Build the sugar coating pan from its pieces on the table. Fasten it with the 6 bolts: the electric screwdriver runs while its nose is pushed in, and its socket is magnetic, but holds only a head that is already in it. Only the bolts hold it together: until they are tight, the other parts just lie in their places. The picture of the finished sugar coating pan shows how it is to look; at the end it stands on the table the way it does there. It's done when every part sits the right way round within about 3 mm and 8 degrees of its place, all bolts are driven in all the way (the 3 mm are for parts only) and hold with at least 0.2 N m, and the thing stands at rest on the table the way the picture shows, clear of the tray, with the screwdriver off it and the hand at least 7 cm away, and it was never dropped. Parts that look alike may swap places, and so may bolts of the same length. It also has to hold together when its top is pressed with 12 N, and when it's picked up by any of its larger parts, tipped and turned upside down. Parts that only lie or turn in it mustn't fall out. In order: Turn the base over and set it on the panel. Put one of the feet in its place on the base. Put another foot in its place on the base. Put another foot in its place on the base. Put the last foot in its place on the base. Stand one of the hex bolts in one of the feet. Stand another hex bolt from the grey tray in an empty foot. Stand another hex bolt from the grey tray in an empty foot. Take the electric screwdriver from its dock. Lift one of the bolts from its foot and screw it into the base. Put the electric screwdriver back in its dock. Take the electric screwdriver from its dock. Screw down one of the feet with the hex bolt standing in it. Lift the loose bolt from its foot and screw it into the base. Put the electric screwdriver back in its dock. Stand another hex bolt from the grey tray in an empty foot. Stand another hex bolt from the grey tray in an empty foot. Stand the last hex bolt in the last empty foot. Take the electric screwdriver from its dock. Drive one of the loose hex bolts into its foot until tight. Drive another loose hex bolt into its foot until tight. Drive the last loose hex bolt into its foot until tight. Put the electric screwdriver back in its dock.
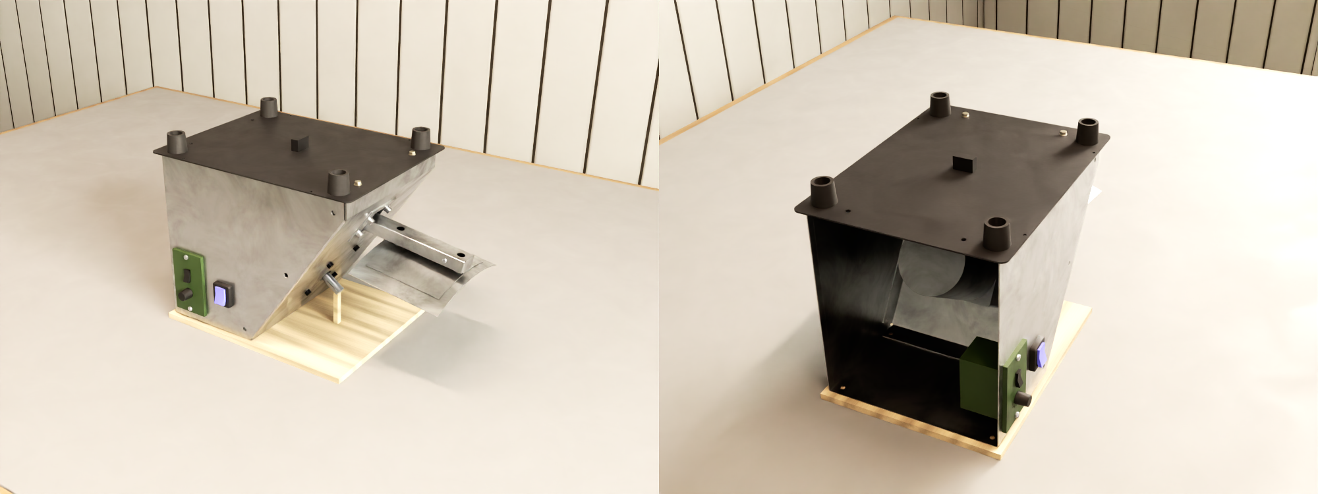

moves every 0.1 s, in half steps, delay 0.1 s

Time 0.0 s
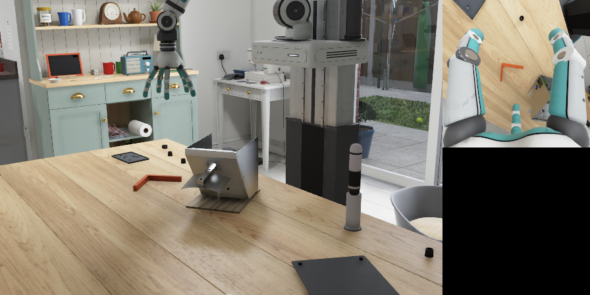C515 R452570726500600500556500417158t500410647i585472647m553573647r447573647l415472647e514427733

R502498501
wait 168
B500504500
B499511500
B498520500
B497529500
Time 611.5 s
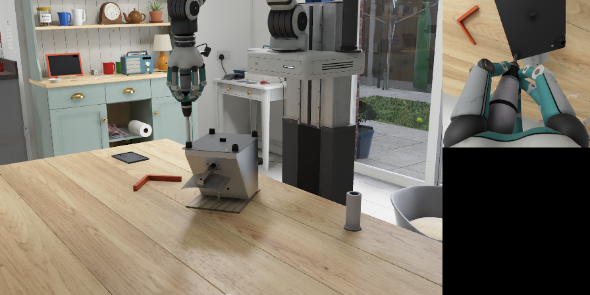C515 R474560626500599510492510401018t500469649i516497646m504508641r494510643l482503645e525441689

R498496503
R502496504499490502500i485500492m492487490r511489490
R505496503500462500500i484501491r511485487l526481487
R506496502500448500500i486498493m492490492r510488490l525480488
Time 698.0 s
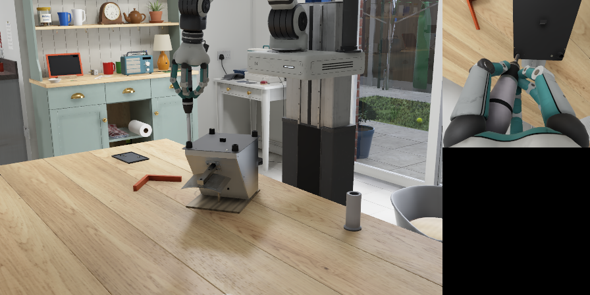C515 R476557626491599511527513405017t500468649i515497645m506505640r495509641l483503645e529439690

Ri488499494
R501496503i487500493m491490491l526481487
hold
Ri488499494m491494494l525480488
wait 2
Ri486501493m491490491l526481487
R501498503
Ri487499494m491494494l525480488
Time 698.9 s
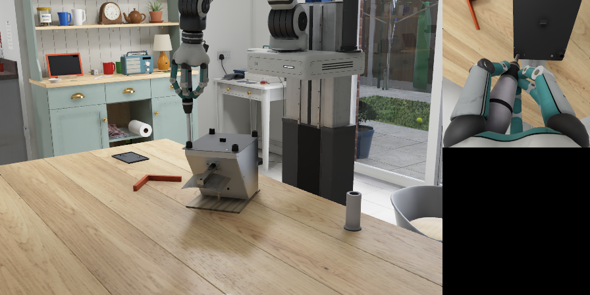C515 R476557626492599511527513405017t500468649i515497645m506505640r495509641l483503645e529439690

R501500503
Rm490494493
R502500504
Ri486501492m491490491l526481487
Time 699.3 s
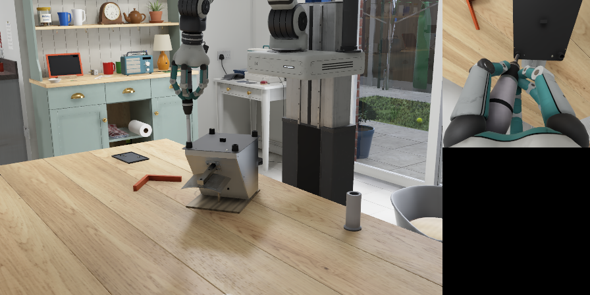C515 R476558626492599511527513405017t500468649i515497646m506505640r495509641l483503645e529439690

R501500503
Ri487499493m491494493l525480488
R501498503
hold
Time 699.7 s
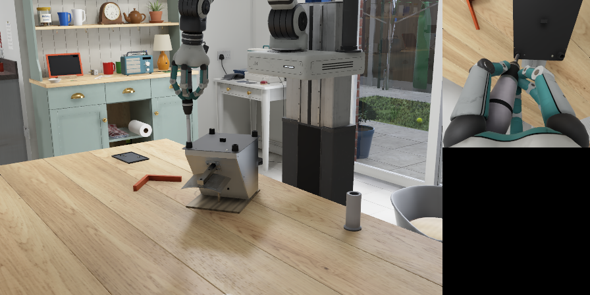C515 R476558626491599511527513405017t500468649i515497645m506505640r495509641l483503645e529439690

Ri488499494m490494493
Ri486500492m491490491l526481487
hold
Ri487499494m491494494l525480488
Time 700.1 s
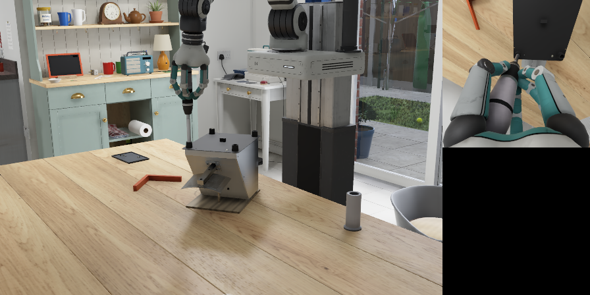C515 R476558626491599511527513405017t500468649i515497645m506505640r495509641l483503645e529439690

Ri488499494
hold
Rm490494493
hold
Ri486501492m491490491l526481487
hold
R501494503i487499494m491494494l525480488
R501480503
R500468500
R498476496m490494493
R495490489i486501492m491490491l526481487
